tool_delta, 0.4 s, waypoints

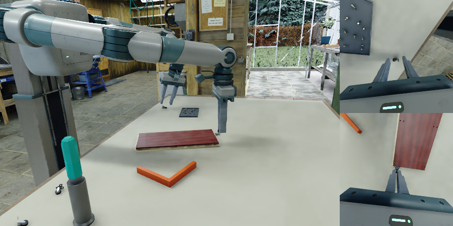R 176 333 824, 0 100 0, -3 0 100, 7. L -38 349 1310, -29 92 26, -94 -22 -27, 44. Base. Camera 1156, -2 30 95, 100 5 0

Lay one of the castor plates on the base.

R500501511500500500494 L500500500500500500500 B500500500
